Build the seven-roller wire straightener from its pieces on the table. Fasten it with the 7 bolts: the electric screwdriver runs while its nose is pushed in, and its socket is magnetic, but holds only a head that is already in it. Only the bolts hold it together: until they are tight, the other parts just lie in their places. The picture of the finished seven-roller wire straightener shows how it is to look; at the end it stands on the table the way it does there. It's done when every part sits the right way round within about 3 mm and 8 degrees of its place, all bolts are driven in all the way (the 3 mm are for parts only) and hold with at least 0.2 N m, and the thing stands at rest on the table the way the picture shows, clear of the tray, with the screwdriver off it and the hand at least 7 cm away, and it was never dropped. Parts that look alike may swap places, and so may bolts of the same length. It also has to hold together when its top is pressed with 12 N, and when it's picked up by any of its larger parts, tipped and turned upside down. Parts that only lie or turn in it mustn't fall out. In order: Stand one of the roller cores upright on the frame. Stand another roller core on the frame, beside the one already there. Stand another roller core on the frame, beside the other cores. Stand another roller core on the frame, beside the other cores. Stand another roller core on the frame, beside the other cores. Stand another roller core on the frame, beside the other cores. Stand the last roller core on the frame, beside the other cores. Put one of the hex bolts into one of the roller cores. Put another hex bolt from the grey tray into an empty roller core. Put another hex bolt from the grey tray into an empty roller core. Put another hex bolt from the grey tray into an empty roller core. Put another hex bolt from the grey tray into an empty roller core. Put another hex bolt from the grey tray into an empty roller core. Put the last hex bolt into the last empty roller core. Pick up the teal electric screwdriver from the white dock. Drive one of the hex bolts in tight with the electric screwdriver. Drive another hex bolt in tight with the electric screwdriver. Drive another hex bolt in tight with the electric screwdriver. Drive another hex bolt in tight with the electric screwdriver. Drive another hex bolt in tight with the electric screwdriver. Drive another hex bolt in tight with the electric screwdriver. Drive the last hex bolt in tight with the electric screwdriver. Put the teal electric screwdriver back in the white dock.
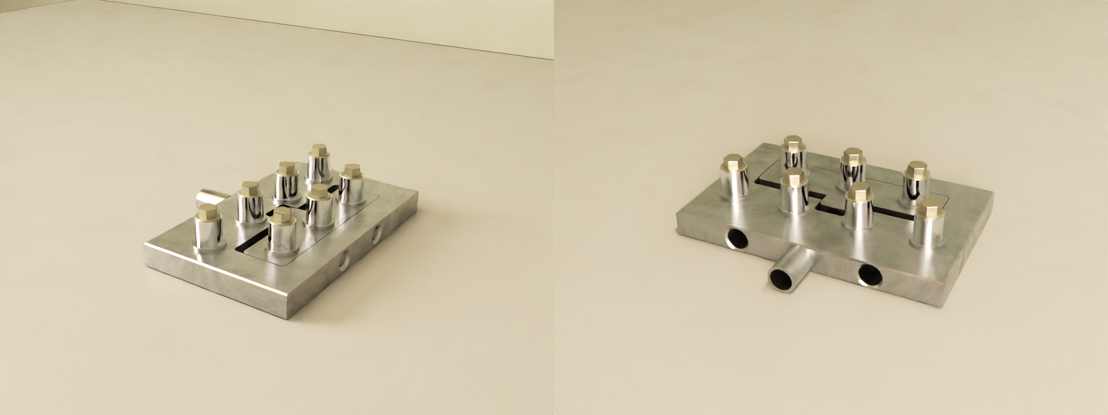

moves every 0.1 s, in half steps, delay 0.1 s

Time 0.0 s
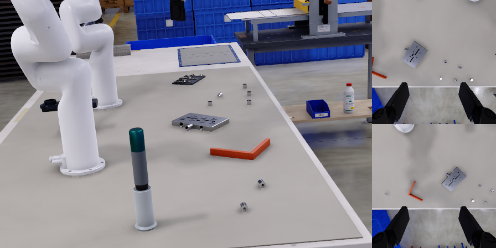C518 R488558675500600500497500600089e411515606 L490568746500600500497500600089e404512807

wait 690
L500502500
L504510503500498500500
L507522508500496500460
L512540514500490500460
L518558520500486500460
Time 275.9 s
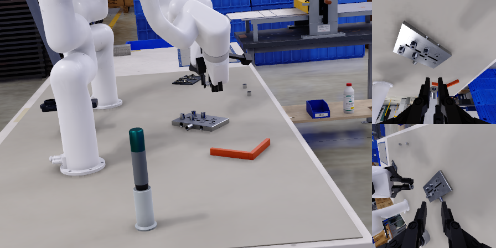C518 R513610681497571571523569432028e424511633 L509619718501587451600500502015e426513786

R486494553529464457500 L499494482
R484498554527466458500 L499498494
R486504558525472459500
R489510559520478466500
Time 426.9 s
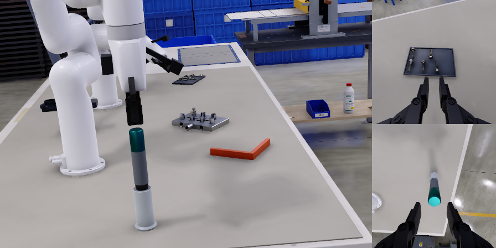C518 R467589535500600500512500401050e409511624 L472637879569567472463500407020e418517825

L558468484
L583486477
L592510472498502501500
L581528476
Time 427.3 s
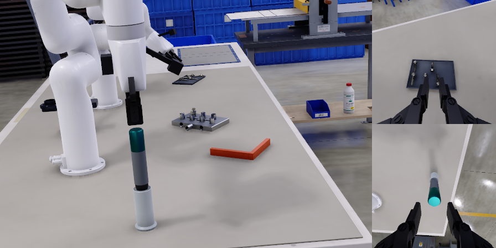C518 R467589535500600500512500401050e409511624 L485631876569567472462500407020e421516821

L553536485
L527534492502500499500
L507524501
hold
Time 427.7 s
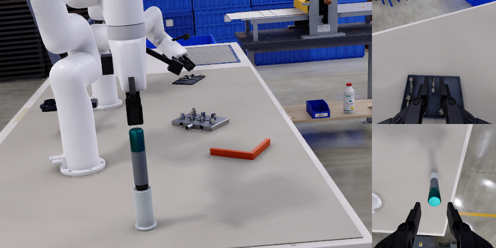C518 R467589535500600500512500401050e409511624 L495637873569567471462500408020e425518825

hold
hold
hold
hold
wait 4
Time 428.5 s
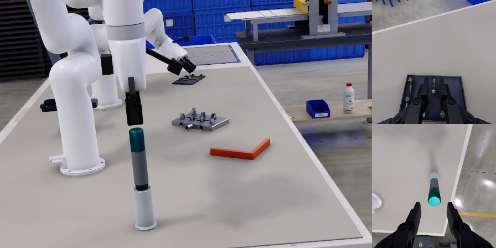C518 R467589535500600500512500401050e409511624 L495638873569567472462500408020e425519826

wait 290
L500502500502500499500
L497506499505502497500
L497512499509504495500
L496520500513504495500
L496526500513504495500
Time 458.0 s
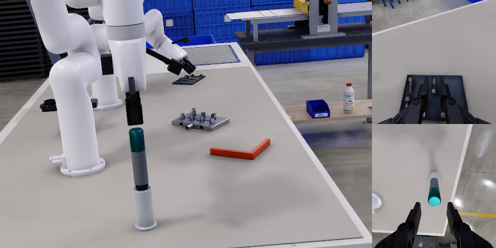C518 R467589535500600500512500401050e409511624 L495640873570566474460506408020e425519827

L496526500510502497500
L498520501506502499500
L502514499
L502510499500500500480
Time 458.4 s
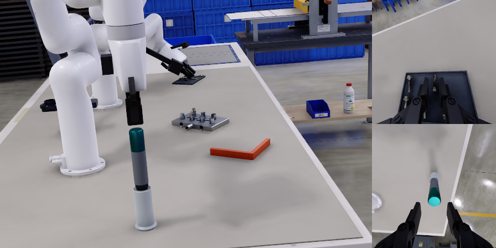C518 R467589535500600500512500401050e409511624 L494645873571566476459512410020e427521829

hold
hold
hold
hold
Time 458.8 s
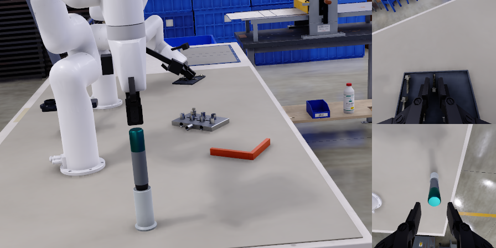C518 R467589535500600500512500401050e409511624 L494646873571566476459512410014e427521830

hold
hold
hold
hold
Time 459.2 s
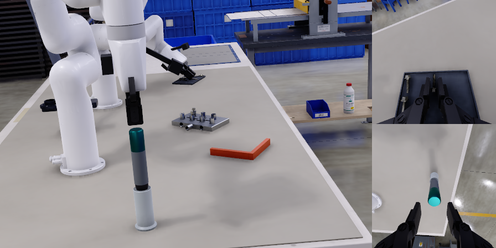C518 R467589535500600500512500401050e409511624 L494645873571566477459512410013e427521830

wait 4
Le514500492
hold
L500500500
hold
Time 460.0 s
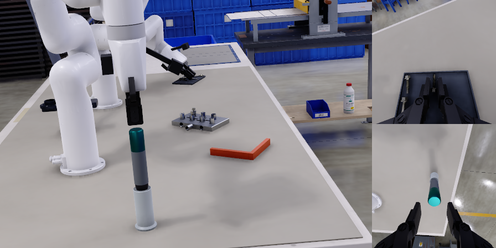C518 R467589535500600500512500401050e409511624 L494645873571566477459512410013e428521829

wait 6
L500496500
L500486500
L500472500
L499452498
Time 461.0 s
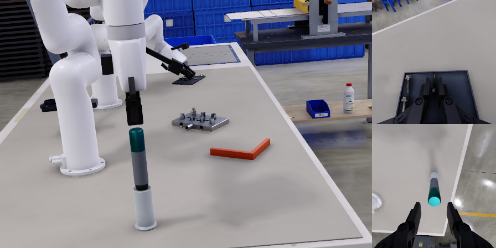C518 R467589535500600500512500401050e409511624 L494644873571566477459512410013e427520827

L500436488497500504500
L504432461492496511500
L508442427488492520500
L512462405485488527500
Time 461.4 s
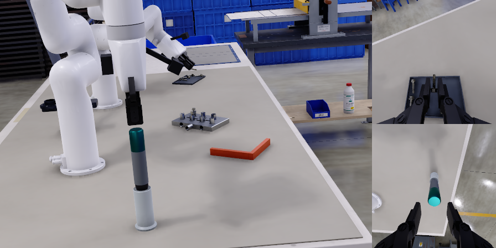C518 R467589535500600500512500401050e409511624 L494631867568569476460507408013e421513812

L512476398484486529500
L509490395484486529500
L511492396485486531500
L511498391485486531500
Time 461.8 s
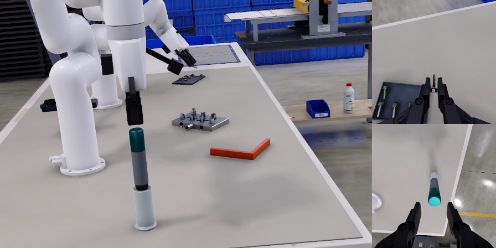C518 R467589535500600500512500401050e409511624 L496626846555579474470489405013e414511797

L510500397487484530500
L510500392487484530500
L511500396488484532500
L510502392488484532500e491504466
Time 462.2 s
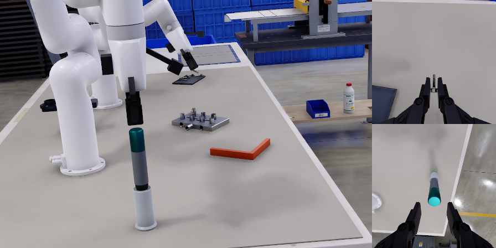C518 R467589535500600500512500401050e409511624 L498626823539588471486475404013e408511788

L510500397489482531500
L511500391489482534500
L512500393490482533500
L511500396492482532500
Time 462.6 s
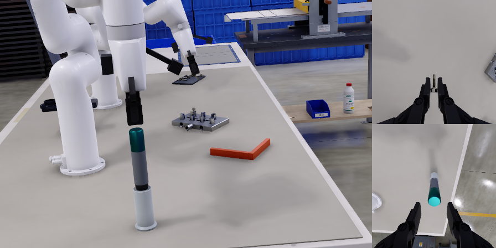C518 R467589535500600500512500401050e409511624 L499627804523592469502468405013e407512784

L510500394494480531500
L510498394495480532500
L509500395495482532500
L510498394495482532500
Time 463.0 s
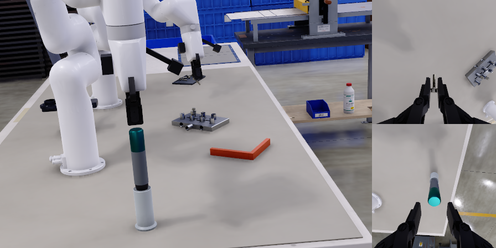C518 R467589535500600500512500401050e409511624 L501627782506594468523467408013e411511785

L510500394498480533500
L511500398499480532500
L511500391499482532500
L511500396499482532500
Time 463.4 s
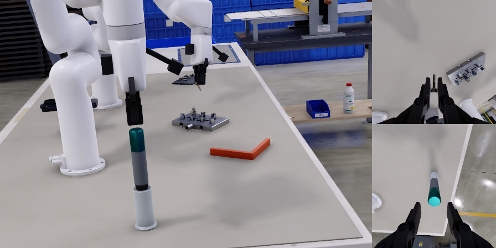C518 R467589535499600500512500401050e409511624 L503627757486593466545475414013e426512795

L510502392500482534500e598532549
L510504394502480533500
L512506400503482530500
L511510407505484529500
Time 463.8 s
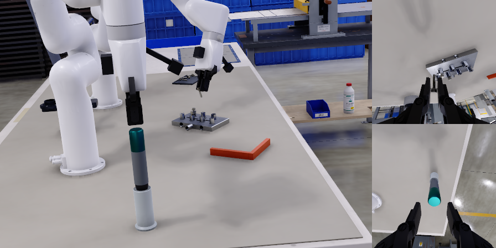C518 R467589535499600500512500401050e409511624 L505627734469588464560489421013e447520801

L507516425504488525500
L505520447502492517500
L503520471500494509500
L503512489
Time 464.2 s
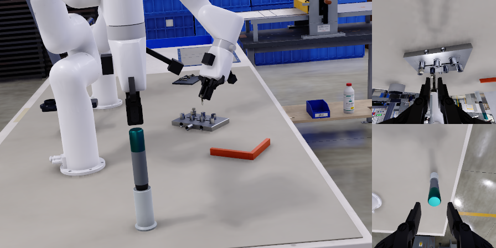C518 R467589535500600500512500401050e409511624 L506631720458583464567502425013e458528799

hold
hold
hold
hold
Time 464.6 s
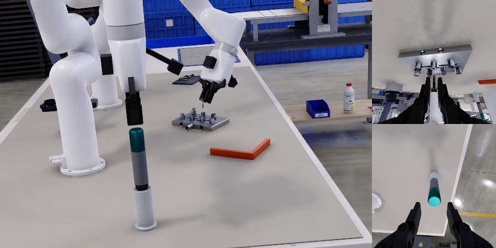C518 R467589535500600500512500401050e409511624 L507632719458583463567502426013e459529799

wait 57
L500502500502500499500
L498506501
L498510501
L499512503501500502500
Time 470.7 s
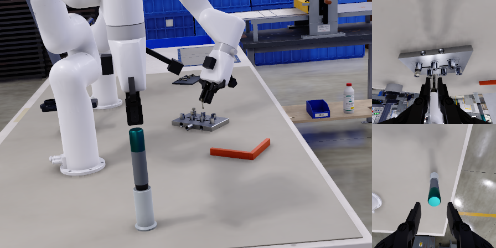C518 R467589535500600500512500401050e409511624 L506633719458583464567502426013e459529799

L500510500
L500508500
L500508500
L500508500
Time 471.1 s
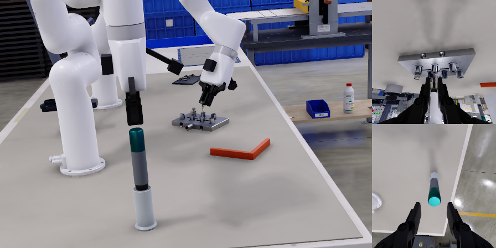C518 R467589535500600500512500401050e409511624 L506634720457583464567503426013e460530798

L500508500
L500506500
L500506500
L500508500
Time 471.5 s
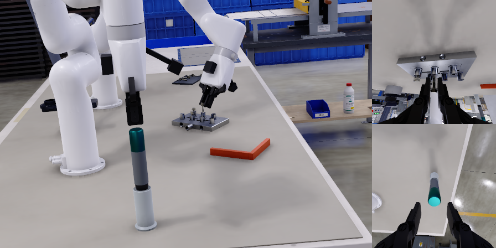C518 R467589535500600500512500401050e409511624 L506636720457583464567503426013e461530798

L500510500
L502510499
L502510499
L502510499
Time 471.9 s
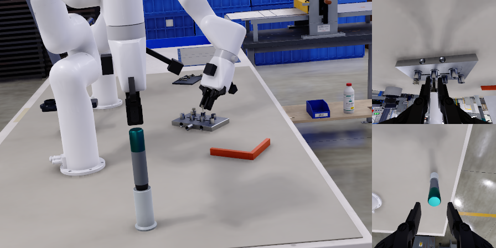C518 R467589535500600500512500401050e409511624 L507638719457583464567503426013e462531798

L500510500
L500508500
L500508500
hold
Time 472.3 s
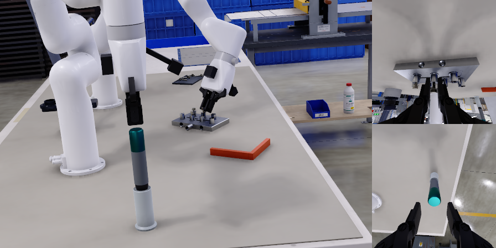C518 R467589535500600500512500401050e409511624 L507640719457583464567503426013e463532798

hold
hold
hold
Le481482458
hold
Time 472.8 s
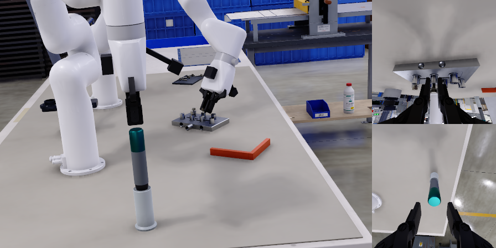C518 R467589535500600500512500401050e409511624 L507641719457583464567503426013e462531795

hold
hold
L497502499
hold
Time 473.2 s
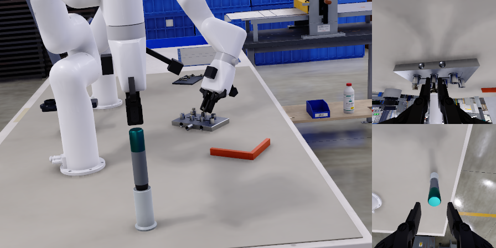C518 R467589535500600500512500401050e409511624 L507640719457583464567503426013e461530793

L501500502
hold
hold
hold
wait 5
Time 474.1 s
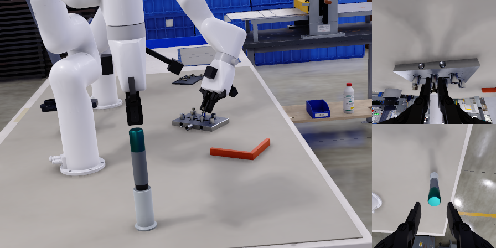C518 R467589535500600500512500401050e409511624 L507640719457583464567503426013e461530793

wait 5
L500500500500500500514
L500500500500500500510
hold
hold
hold
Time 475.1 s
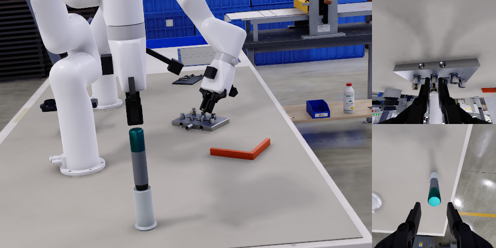C518 R467589535500600500512500401050e409511624 L507640719457583464567503426024e461530793

hold
hold
L500490500
L500478500502500499497
L498460513500502496500
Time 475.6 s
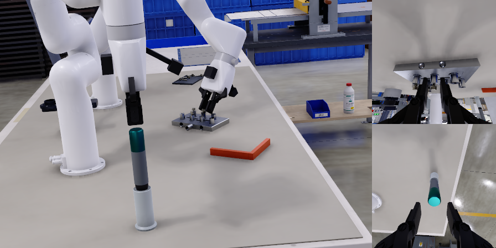C518 R467589535500600500512500401050e409511624 L507639720457583464567503426023e459529793

L493448529498504492500
L491452559498506483500
L485468586498512476500
L482486605498514471500
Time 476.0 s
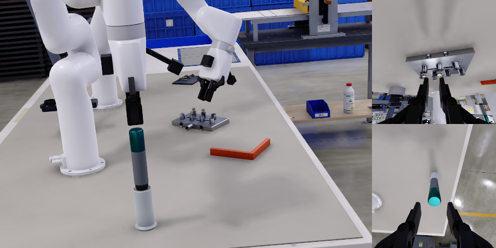C518 R467589535500600500512500401050e409511624 L505630728464586465565496424020e446520795

L482494613498514467500
L481500606498516467500
L482502608499516469500
L483502610501516468500
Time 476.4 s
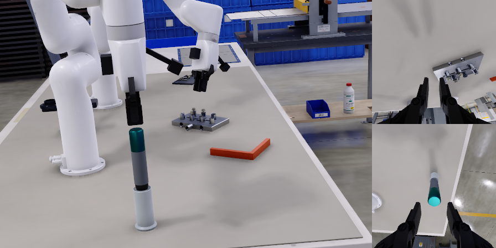C518 R467589535500600500512500401050e409511624 L502629748479592466555482418020e430513794

L482504608503516469500
L483504610503516469500
L482504608503516469500
L481504611505516468500
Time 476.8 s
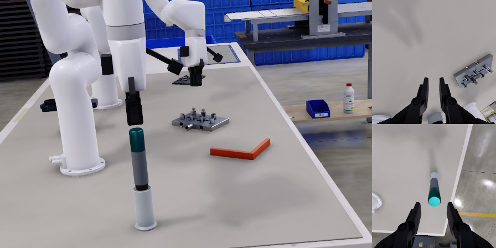C518 R467589535500600500512500401050e409511624 L498629774499595468537470412020e411511789

L482502608505516468500
L481502611505516468500
L483502607508516468500
L483502610509514470500
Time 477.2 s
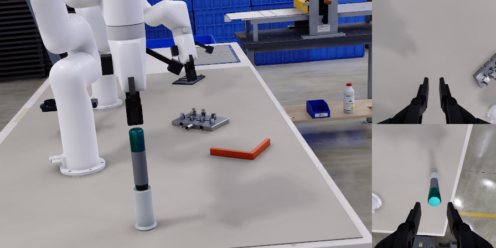C518 R467589535500600500512500401050e409511624 L495630794516594469521466408020e405511788

L483502610511516469500
L482502605511516469500e504498511
L483502610511514469500
L481504611512514468500
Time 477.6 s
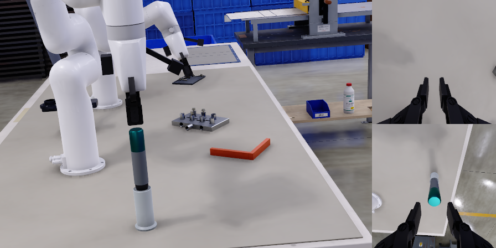C518 R467589535500600500512500401050e409511624 L491630820536589472501470405020e404511791

L481504611512514468500
L481504611513514470500
L483502610515514469500
L483506610515512469500
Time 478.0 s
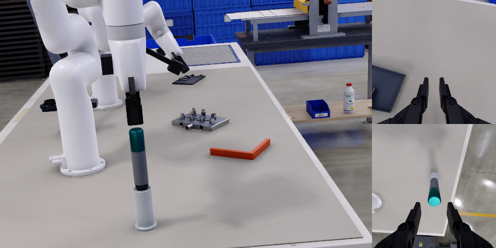C518 R467589535500600500512500401050e409511624 L488631840551582475487478403020e409511797

L481510611515512469500
L481516604516512471500
L482522592516510475500
L490526560511506483500
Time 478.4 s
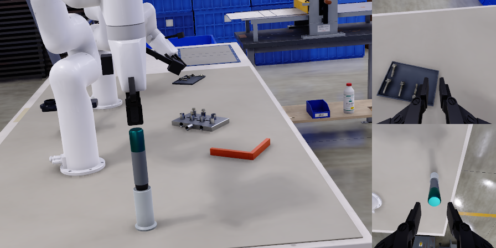C518 R467589535500600500512500401050e409511624 L484634865567571478474495404020e422514813

L493526538506502490500
L499520514502502495500
hold
hold
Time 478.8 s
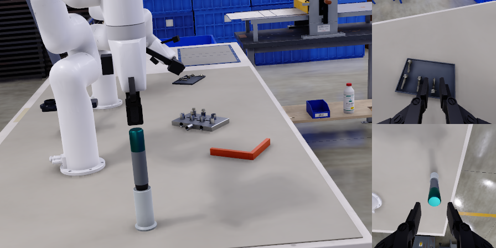C518 R467589535499600500512500401050e409511624 L483638873572567479472500404020e427516819

hold
hold
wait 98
L500504500
L498514501500506500500
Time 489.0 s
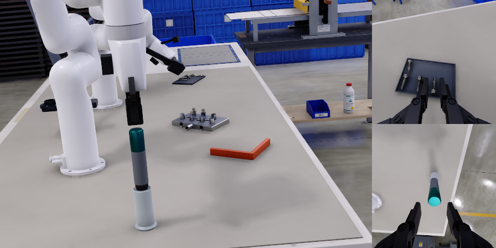C518 R467589535500600500512500401050e409511624 L483638873572567479472500404020e427516819

L496524502500510500500
L496530502500510500500
L496528502500506500500
L497522499
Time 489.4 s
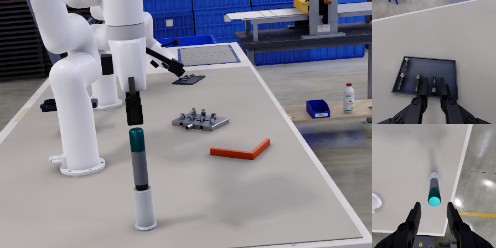C518 R467589535500600500512500401050e409511624 L482643873570567475466500406020e431519824

L500514500500502500480
L502508499
hold
hold
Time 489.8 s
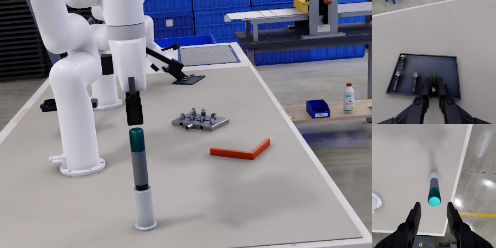C518 R467589535500600500512500401050e409511624 L482646873570567474465500406014e433521825

hold
hold
hold
hold
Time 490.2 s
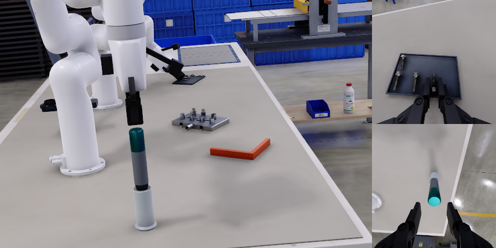C518 R467589535500600500512500401050e409511624 L482646873570567474465500406013e433521825

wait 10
L500496500
L500486500
L500470500
L500446500
L502432487500500504500
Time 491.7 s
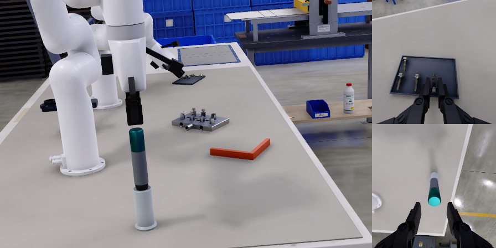C518 R467589535500600500512500401050e409511624 L482640873570567474465500406013e429518821

L508430457498498513500
L512444423495496521500
L515462403496494525500
L516478396497494527500
